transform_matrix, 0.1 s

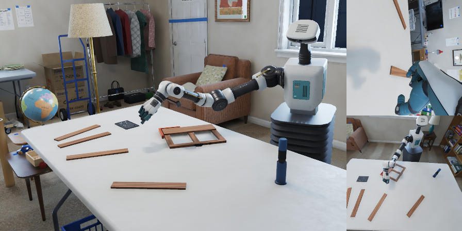R 599 -703 128, 12 -57 -81, 98 21 0, 30, tips 16 16 107, 16 78 107, 6 43 74, -10 40 66, -21 39 60. Base. Camera 2016 330 692, -82 -49 -29, -50 86 -4
matrix: -0.171 0.977 0.124 0.599 0.794 0.211 -0.570 -0.703 -0.584 0.001 -0.812 0.128; gripper: 0.030; thumb: 0.016 0.016 0.107; index: 0.016 0.078 0.107; middle: 0.006 0.043 0.074; ring: -0.010 0.040 0.066; little: -0.021 0.039 0.060
base: 0.000 0.000 0.000

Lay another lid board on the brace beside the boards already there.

matrix: -0.172 0.977 0.123 0.600 0.794 0.212 -0.570 -0.703 -0.583 0.000 -0.812 0.126; ring: -0.010 0.040 0.065
base: -0.020 -0.032 0.041
